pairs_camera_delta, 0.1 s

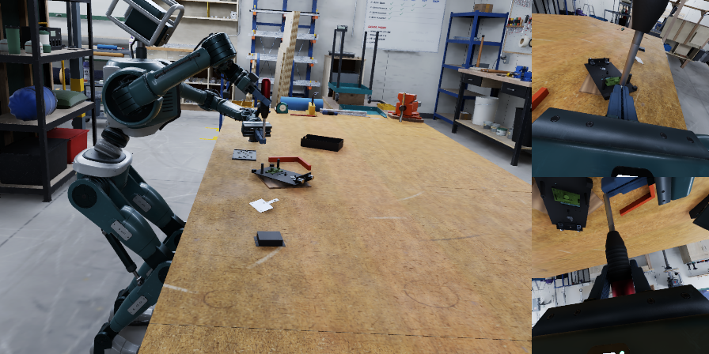R 5 -275 1747, 76 64 13, 9 -30 95, 34. L -13 -138 1803, 25 52 -82, -96 2 -28, 1. Base. Camera 511, 6 -95 -30

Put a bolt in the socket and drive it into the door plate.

R: position x=+0 y=-2 z=+1 rotation rx=+0.3 ry=-9.0 rz=-2.3 grip=-34 | L: position x=+0 y=+0 z=+0 rotation rx=+0.0 ry=-0.1 rz=+0.0 grip=-1
